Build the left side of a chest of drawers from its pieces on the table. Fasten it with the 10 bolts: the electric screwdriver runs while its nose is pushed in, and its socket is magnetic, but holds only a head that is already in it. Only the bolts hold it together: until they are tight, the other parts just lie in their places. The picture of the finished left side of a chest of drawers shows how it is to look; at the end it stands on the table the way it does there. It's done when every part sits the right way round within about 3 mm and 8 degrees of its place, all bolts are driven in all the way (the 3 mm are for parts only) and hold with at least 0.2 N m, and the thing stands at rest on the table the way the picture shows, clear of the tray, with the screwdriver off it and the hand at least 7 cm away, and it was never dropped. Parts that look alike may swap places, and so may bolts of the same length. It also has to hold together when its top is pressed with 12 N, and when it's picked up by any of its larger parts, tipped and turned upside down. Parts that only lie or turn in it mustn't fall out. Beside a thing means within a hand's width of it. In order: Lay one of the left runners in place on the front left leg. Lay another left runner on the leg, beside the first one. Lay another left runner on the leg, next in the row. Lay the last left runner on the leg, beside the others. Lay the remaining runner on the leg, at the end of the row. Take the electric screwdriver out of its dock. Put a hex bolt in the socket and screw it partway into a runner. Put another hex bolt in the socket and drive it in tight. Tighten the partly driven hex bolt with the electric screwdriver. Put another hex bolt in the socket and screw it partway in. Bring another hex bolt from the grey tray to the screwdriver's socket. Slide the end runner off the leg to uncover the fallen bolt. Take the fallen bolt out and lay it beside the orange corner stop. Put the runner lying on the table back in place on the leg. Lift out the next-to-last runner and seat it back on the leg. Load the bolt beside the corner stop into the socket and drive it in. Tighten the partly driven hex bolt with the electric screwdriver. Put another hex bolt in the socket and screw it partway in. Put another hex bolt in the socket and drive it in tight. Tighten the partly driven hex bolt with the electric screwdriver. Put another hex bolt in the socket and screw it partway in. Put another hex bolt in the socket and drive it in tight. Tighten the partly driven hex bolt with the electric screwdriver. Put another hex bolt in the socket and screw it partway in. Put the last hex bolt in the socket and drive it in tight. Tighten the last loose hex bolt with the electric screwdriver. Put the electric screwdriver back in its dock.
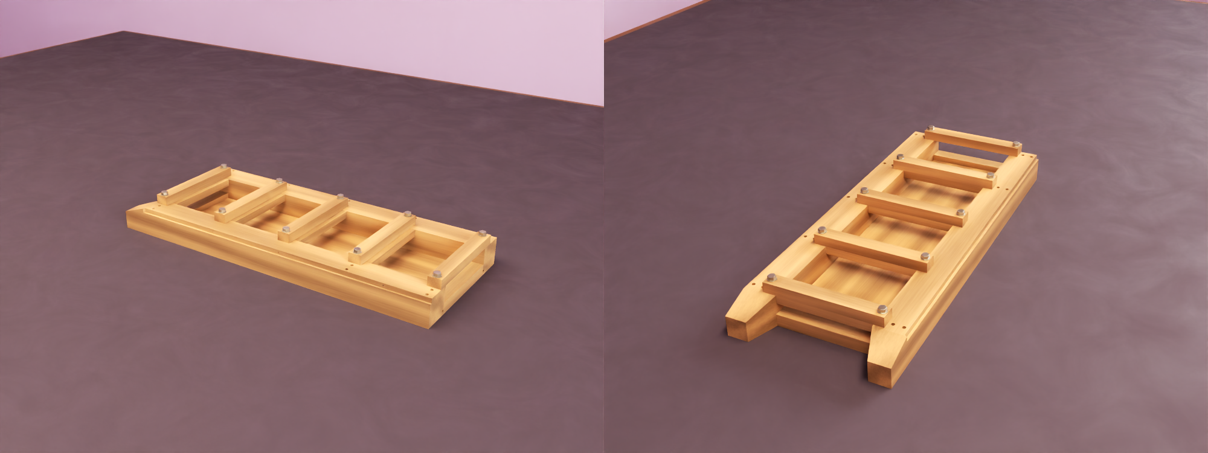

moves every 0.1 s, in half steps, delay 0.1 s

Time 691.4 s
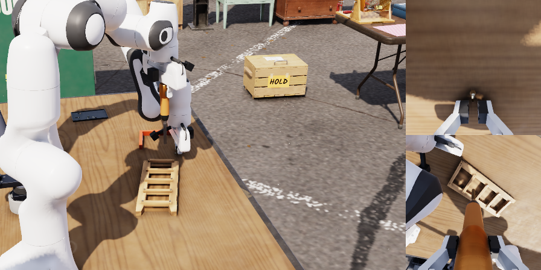C525 R471653649501600501559500420035e419571545 L480730697500600500472500596011e411589695

L500506500
L500506500
L500504500
hold
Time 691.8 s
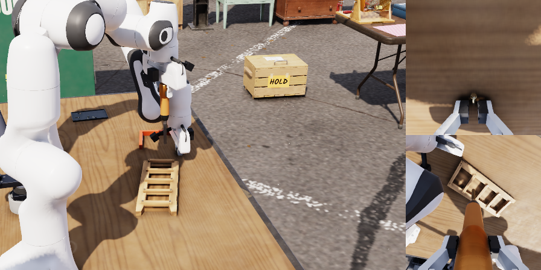C525 R471653649501600501559500419035e419571545 L481731697500600500472500596011e412590696

L500502500
L500502500
hold
L500502500
